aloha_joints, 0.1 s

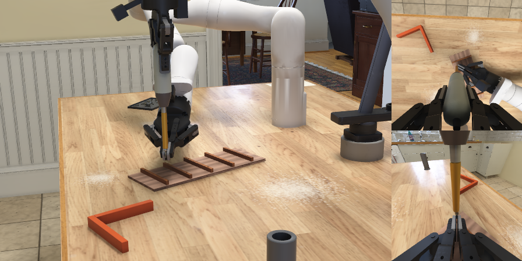R joints -24 81 -59 125 11 -28 74, 475 23 69, 30 84 -44, 94 -34 0, 2. L joints 39 29 8 76 -4 76 -32, 482 50 269, 0 0 -100, 4 -100 0, 36. Camera 678 1230 450, -21 -94 -27, -97 22 -3
[0.674, 0.500, 0.147, 1.324, -0.069, 1.323, -0.566, 0.42, -0.418, 1.409, -1.036, 2.184, 0.190, -0.485, 1.300, 0.02]

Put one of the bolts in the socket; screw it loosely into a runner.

[0.679, 0.501, 0.146, 1.318, -0.069, 1.326, -0.571, 0.30, -0.418, 1.407, -1.037, 2.185, 0.189, -0.484, 1.299, 0.00]
